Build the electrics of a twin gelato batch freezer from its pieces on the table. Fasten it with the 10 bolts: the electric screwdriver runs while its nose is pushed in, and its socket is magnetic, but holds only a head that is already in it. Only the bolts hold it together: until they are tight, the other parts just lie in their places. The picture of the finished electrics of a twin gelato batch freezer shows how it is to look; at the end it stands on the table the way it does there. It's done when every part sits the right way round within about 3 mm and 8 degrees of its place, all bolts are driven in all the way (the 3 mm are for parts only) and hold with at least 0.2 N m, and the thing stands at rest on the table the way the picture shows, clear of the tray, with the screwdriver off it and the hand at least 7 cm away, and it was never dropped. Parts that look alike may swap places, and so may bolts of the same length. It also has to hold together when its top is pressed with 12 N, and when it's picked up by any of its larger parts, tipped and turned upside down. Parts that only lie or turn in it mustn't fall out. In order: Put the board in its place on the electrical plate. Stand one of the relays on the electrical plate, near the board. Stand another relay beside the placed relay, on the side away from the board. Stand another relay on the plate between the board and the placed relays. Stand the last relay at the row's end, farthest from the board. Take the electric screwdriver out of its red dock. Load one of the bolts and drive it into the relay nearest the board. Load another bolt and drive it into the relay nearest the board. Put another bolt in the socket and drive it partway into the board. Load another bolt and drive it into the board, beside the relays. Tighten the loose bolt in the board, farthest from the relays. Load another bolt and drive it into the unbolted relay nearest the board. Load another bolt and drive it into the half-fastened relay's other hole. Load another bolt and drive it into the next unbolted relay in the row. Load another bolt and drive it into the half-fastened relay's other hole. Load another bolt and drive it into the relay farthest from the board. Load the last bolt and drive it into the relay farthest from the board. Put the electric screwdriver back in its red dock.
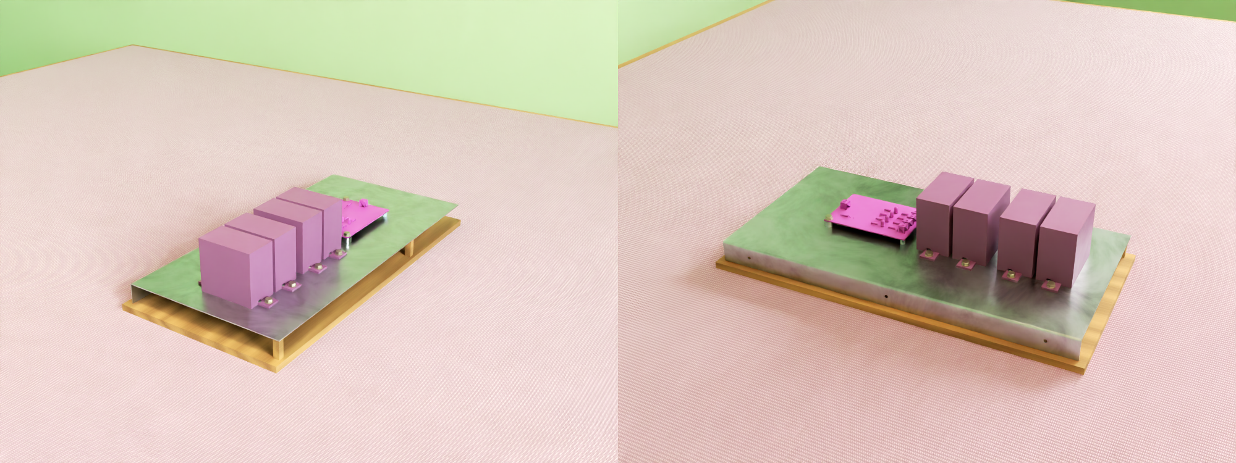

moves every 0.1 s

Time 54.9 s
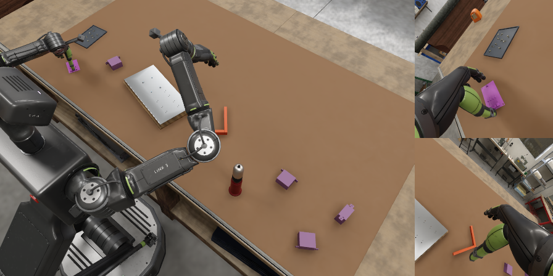C557 R482703447500600500563500577096t515488623i521606624m504606625r487607622l472604602e489693365 L331768527499600501542501409081t515501625i523406626m506405625r490460566l479461560e279720459

L500504499
L500504499
L500504499
L500504500e500499501
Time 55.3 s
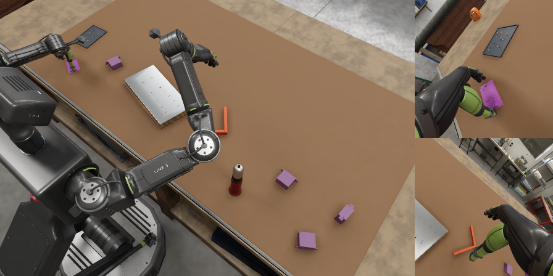C557 R482703447500600500563500577096t515488623i521606624m504606625r487607622l472604602e489693365 L331770527499600501542501409081t515501625i523406626m506405625r490460566l479461560e279720459

L500503500
L500501499
L500501498
L500502498
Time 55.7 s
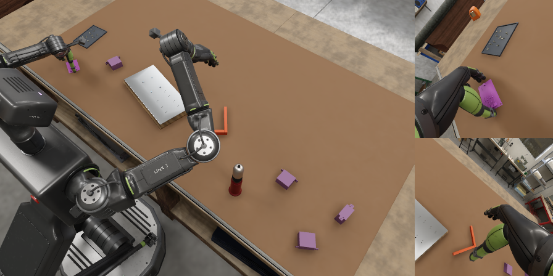C557 R481703447500600500563500577096t515488623i521606624m504606625r487607622l472604602e489693365 L331772528499600501542501409081t515501625i523406626m506405625r490460566l479461560e279720459

L500502499
L500502499
L500501499
L500501499
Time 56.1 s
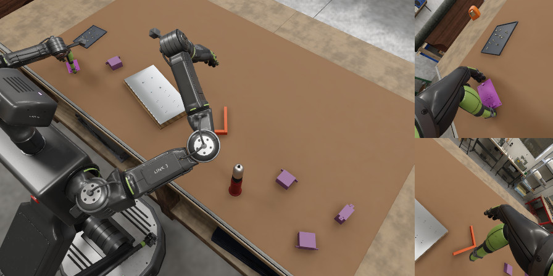C557 R481703447500600500563500577096t515488623i521606624m504606625r487607622l472604602e489693365 L331774528499600501542501409081t515501625i523406626m506405625r490460566l479461560e279720459

L500502499t500499500m500501500
L500499499t500494501i500502500m500503500r500500498l500500499
Lt500489501i500504500m500505500r500500497l501500497
Lt500489501i500505501m500505500r500500497
Lt500489500i500504500m500503500r500500497l501500497
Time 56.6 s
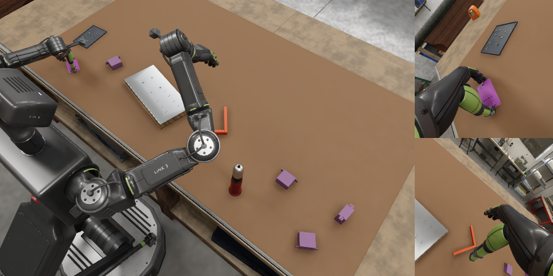C557 R482703447500600500563500577096t515488623i521606624m504606625r487607622l472604602e489693365 L331773528500600500542501409071t515496625i523410626m506410625r490460563l479461557e279720459

Lt501493500m500503500r500500497
Lt500497500m500502500r500500497l500500498
Lt500500499r500499497l500500498
Lt500503499i500498500m500499500r500498499l500499499
L500500498t500502500m500499500r500499502l500499502
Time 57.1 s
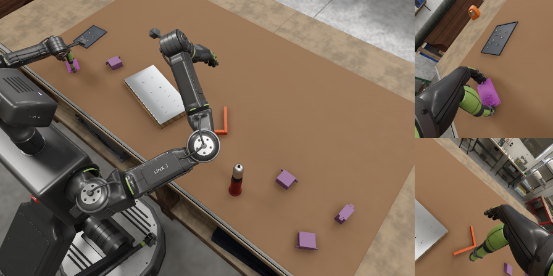C557 R481703447500600500563500577096t515488623i521606624m504606625r487607622l472604602e489693365 L331773528499600500542501409068t515494625i523412626m506412625r490460559l479461554e279720459

Lt500497500i500501500m500502500l500500502
Lt500493500i500505500m500505500r499500500l500499500
Lt500493500r500499498l500500498
Lt500493500m500505500r500500497
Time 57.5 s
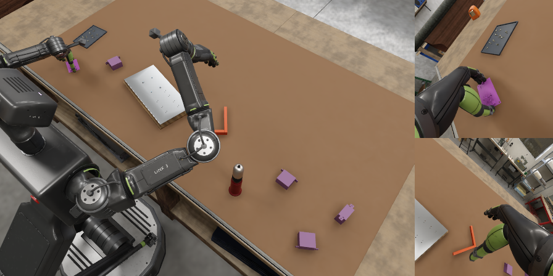C557 R482703447500600500563500577096t515488623i521606624m504606625r487607622l472604602e489693365 L331773527499600501542501409066t515493625i523413626m506412625r490459561l479460555e279720459

Lt500492500i500502500m500506500r500499497l500499498
Ll500499498
Lm500506499
Li500502500r500499499
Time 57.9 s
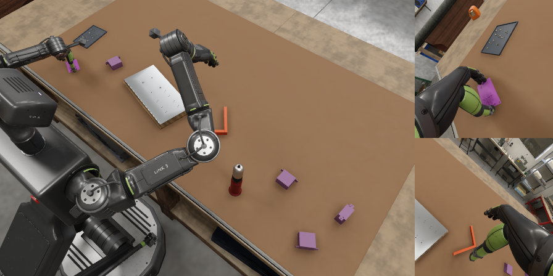C557 R482703447500600500563500577096t515488623i521606624m504606625r487607622l472604602e489693365 L331773528499600501542501409064t515493625i524415626m506413626r490458557l478459552e279720459

Ll500500499
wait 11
L500499499
L500498499
L500496499t500492500
L500490499
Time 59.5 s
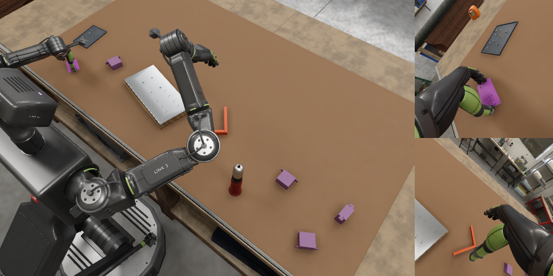C557 R482703447500600500563500577096t515488623i521606624m504606625r487607622l472604602e489693365 L331773528499600500542501409064t515493625i524415626m506413625r490457557l478459551e279720459

L501484499
L503481498
L506480496500499500500
L512478495
